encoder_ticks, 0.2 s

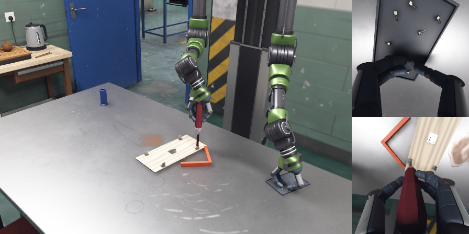R joints -30 -3 92 39 -79 101, 375 30 166, 0 0 -100, 26 -96 0, 19, tips 0 -18 145, 12 18 146, -12 17 146. L joints 31 -1 60 -51 -42 -91, 357 453 3, 4 3 -100, 9 100 3, 12, tips 0 15 129, 12 -14 131, -12 -14 130. Torso joints 827. Base. Camera 1408 800 836, -67 -59 -46, -67 75 2
1702,2017,3094,2492,1145,3196,19,0,-18,145,12,18,146,-12,17,146,2400,2038,2728,1469,1567,1008,12,0,15,129,12,-14,131,-12,-14,130,827,0,0,2048

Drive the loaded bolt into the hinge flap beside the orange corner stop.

1704,2017,3092,2492,1144,3194,4,0,0,138,12,1,140,-12,1,139,2402,2042,2715,1468,1574,1013,16,0,19,133,12,-15,131,-12,-14,130,826,0,0,2048
